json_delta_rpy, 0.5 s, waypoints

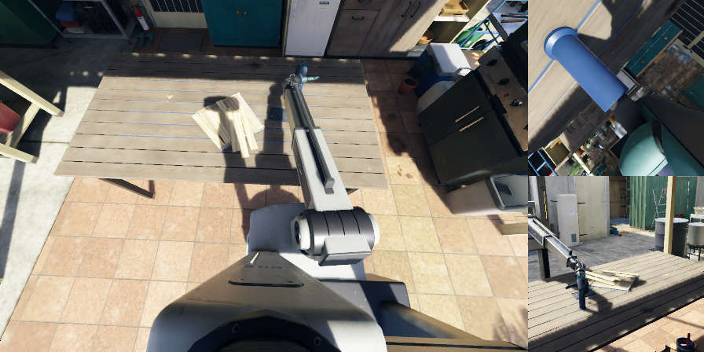R 953 -73 142, 40 -91 -7, 88 40 -24, 93, tips 15 -9 123, 21 101 120, 4 104 123, -12 102 120, -28 96 101. Base. Camera 11 173 884, 36 1 -93, 3 -100 0

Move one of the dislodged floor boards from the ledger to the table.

{"arm": {"position": {"x": -44.1, "y": 100.4, "z": -0.7}, "rotation": {"roll": 0.4, "pitch": 0.5, "yaw": 0.0}, "thumb": {"thumb_x": -0.7, "thumb_y": -1.2, "thumb_z": -0.3}, "index": {"index_x": 0.4, "index_y": 1.9, "index_z": -0.8}, "middle": {"middle_x": 0.1, "middle_y": 1.6, "middle_z": -0.4}, "ring": {"ring_x": 0.2, "ring_y": 3.5, "ring_z": -1.2}, "little": {"little_x": -0.2, "little_y": 4.4, "little_z": -2.5}}, "base": {"forward": 0.0, "left": -0.1, "turn_left": 0.0}}
